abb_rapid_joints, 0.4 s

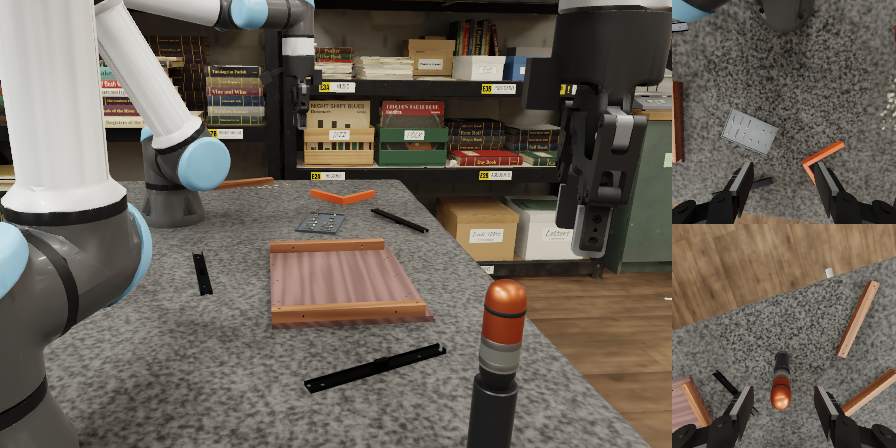R joints -20 1 101 102 90 -3, 566 -464 263, -1 0 -100, -30 -95 0, 62. L joints -35 -29 128 98 89 -27, 370 468 237, 1 -1 -100, -14 99 -2, 62. Camera 337 -841 379, 9 95 -30, 100 -9 1
T_ROB_R: MoveAbsJ [-20.4,1.1,101.3,102.4,89.7,-2.9], vmax, fine, tool0;
T_ROB_R: g_MoveTo 62.2;
T_ROB_L: MoveAbsJ [-34.9,-29.3,127.6,98.3,89.3,-26.6], vmax, fine, tool0;
T_ROB_L: g_MoveTo 62.4;

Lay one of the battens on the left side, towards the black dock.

T_ROB_R: MoveAbsJ [-28.1,5.1,105.4,110.4,90.1,-3.6], vmax, fine, tool0;
T_ROB_L: MoveAbsJ [-53.1,-32.7,133.9,101.2,90.1,-41.1], vmax, fine, tool0;
